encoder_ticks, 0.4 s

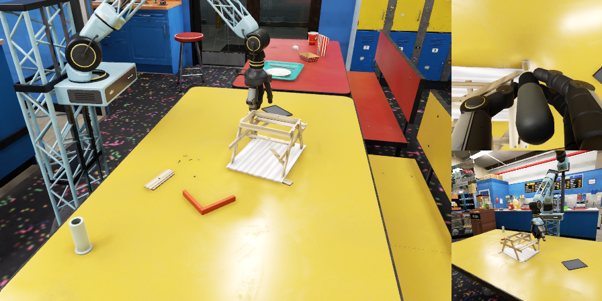R joints -25 43 -28 98 30 46 -88, 755 76 155, 1 4 -100, 33 94 4, 23, tips 0 -21 175, 30 19 177, 0 25 178, -30 95 176. Torso joints 509. Base. Camera 826 -1326 729, -12 86 -49, 99 14 -1
1764,2540,1734,3161,2388,2566,1043,23,0,-21,175,30,19,177,0,25,178,-30,95,176,509,0,0,2048

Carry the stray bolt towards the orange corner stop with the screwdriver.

1807,2531,1798,3148,2326,2571,863,8,0,2,165,30,-2,168,0,7,172,-30,95,176,510,0,0,2048
